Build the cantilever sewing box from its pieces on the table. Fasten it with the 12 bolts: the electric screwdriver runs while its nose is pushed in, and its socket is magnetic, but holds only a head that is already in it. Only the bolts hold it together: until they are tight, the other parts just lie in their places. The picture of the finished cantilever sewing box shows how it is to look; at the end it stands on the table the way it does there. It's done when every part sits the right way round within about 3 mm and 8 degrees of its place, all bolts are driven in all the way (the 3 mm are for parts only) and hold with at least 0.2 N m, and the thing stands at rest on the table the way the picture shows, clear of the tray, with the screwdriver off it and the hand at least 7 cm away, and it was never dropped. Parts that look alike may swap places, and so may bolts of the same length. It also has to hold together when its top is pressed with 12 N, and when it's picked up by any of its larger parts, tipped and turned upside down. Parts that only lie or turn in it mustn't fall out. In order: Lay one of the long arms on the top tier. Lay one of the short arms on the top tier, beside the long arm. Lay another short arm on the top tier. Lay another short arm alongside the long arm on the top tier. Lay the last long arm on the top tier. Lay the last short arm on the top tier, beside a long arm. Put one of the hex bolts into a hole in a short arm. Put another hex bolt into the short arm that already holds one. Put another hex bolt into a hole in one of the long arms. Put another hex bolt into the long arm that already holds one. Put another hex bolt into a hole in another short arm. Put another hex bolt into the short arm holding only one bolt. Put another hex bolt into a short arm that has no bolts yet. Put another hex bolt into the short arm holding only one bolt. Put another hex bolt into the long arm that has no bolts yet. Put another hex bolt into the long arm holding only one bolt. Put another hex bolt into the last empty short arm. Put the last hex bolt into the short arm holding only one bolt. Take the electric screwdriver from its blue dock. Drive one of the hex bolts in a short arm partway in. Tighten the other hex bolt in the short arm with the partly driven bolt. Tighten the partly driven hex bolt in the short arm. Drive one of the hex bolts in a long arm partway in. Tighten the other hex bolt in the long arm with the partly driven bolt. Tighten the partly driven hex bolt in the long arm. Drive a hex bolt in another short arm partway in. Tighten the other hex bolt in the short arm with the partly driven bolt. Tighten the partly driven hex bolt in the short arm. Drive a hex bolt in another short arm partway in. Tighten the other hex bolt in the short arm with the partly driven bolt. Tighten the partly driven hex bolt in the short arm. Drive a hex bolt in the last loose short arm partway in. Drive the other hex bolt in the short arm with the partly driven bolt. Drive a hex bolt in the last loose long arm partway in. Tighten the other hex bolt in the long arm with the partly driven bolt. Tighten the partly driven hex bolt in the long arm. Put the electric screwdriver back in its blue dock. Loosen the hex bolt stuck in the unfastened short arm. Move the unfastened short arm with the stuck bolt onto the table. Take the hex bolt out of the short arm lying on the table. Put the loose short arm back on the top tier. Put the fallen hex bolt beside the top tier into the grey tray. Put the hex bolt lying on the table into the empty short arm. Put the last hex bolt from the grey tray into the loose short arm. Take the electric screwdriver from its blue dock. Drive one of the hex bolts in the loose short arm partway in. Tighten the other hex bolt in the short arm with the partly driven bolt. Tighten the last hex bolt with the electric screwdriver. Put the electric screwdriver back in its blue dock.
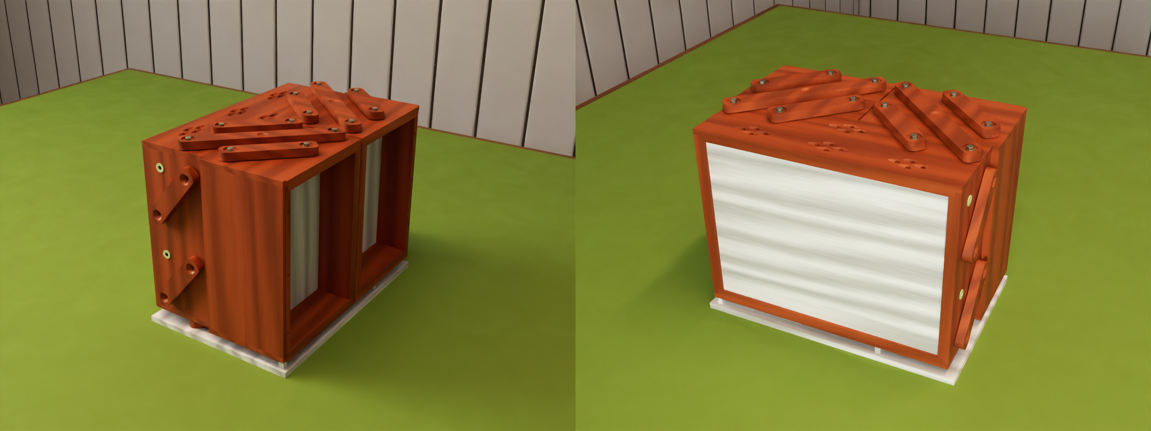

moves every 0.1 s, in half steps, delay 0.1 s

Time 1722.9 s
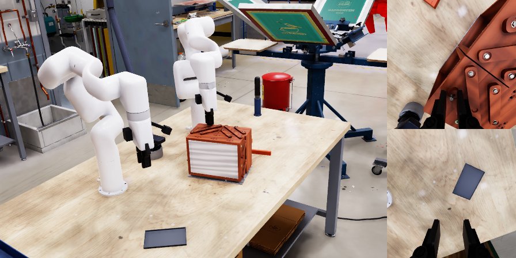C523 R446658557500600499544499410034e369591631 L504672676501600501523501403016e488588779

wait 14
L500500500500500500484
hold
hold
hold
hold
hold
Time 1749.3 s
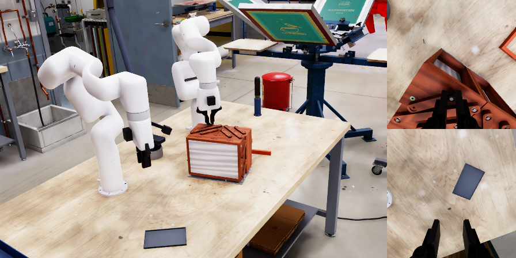C523 R446658557500600499544499410034e369591631 L505672676499600501597501523013e481588778

hold
hold
hold
hold
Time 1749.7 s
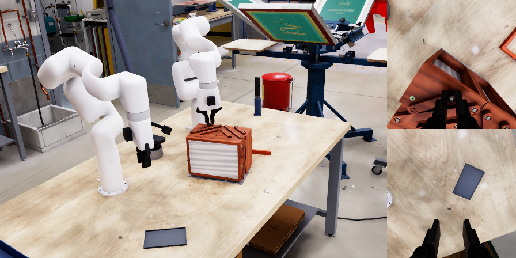C523 R446658557500600499544499410034e369591631 L505672676499600501597501523013e481588778

hold
hold
L500500500500512500500
L500500500500534500500
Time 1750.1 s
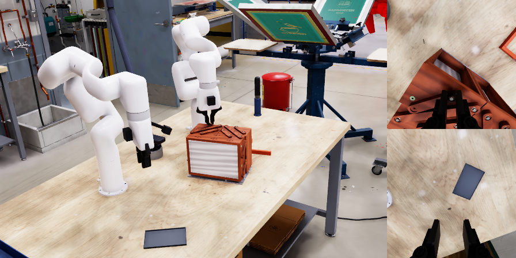C523 R446658557500600499544499410034e369591631 L505672676499600501597501523013e481588778

L500500500500550500500
L500500502500556500500
L500500502500556500500
L500500500500556502500
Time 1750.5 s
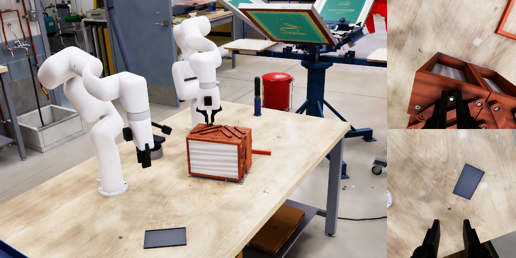C523 R446658557500600499544499410034e369591631 L505672676499600501599501488013e483588778

L500500500500556502500
L502500500500556500500
L500500500500556500500
L500500500500558500500
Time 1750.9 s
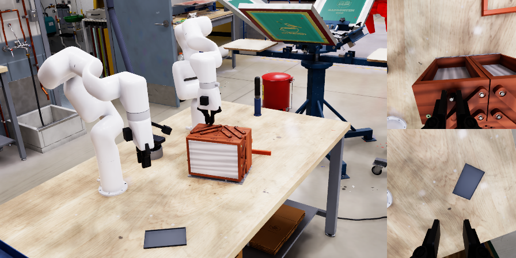C523 R446658557500600499544499410034e369591631 L505672676499600501586501450013e484588779

L500500500500558500500
L500500500500558500500
L500500500500544502500
L500500500502522500500
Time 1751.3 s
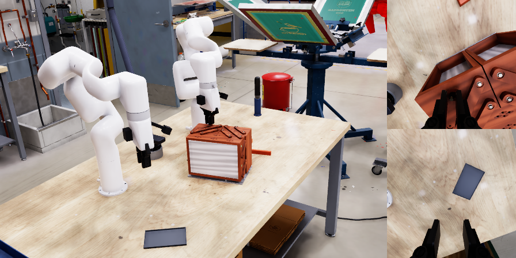C523 R446658557500600499544499410034e369591631 L505672676500600501559501420013e486588779

L500500500500506500500
hold
L500500500
hold
